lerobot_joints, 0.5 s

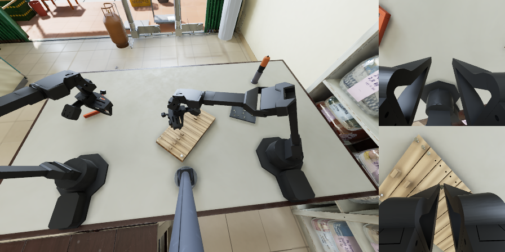R joints 66 35 69 9 66 -33, 252 45 69, -6 22 -97, 99 11 -4, 6. L joints 28 -14 120 0 74 -1, 302 342 149, 1 0 -100, -49 -87 -1, 34. Head -6 60. Camera -94 -7 652, 50 -5 -87, -10 -100 0
{"right_j1.pos": 66.4, "right_j2.pos": 35.0, "right_j3.pos": 68.9, "right_j4.pos": 9.2, "right_j5.pos": 65.9, "right_j6.pos": -33.0, "right_grip.pos": 9, "left_j1.pos": 28.2, "left_j2.pos": -14.2, "left_j3.pos": 119.8, "left_j4.pos": -0.4, "left_j5.pos": 74.1, "left_j6.pos": -0.7, "left_grip.pos": 51, "pan.pos": -5.6, "tilt.pos": 60.0}

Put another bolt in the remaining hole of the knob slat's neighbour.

{"right_j1.pos": 69.3, "right_j2.pos": 40.5, "right_j3.pos": 63.4, "right_j4.pos": 11.5, "right_j5.pos": 60.2, "right_j6.pos": -36.9, "right_grip.pos": 3, "left_j1.pos": 28.2, "left_j2.pos": -14.3, "left_j3.pos": 119.8, "left_j4.pos": -0.4, "left_j5.pos": 74.1, "left_j6.pos": -0.7, "left_grip.pos": 51, "pan.pos": -5.6, "tilt.pos": 60.0}
